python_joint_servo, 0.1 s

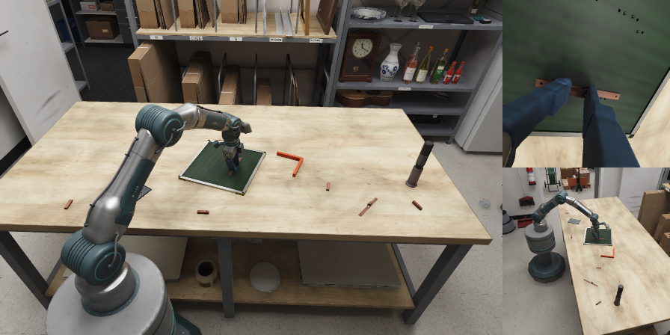R joints 31 45 77 4 45 75, 647 -351 28, 21 -7 -98, 93 -31 22, 23. Torso joints 11. Base. Camera -475 -443 926, 77 1 -63, 3 -100 1
arm.servo_j([0.537, 0.783, 1.346, 0.075, 0.790, 1.309])
arm.gripper.move(0.023)
torso.move(0.011)
base.move(0.000, 0.000, 0.000)

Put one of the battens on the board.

arm.servo_j([0.534, 0.789, 1.330, 0.066, 0.805, 1.309])
arm.gripper.move(0.000)
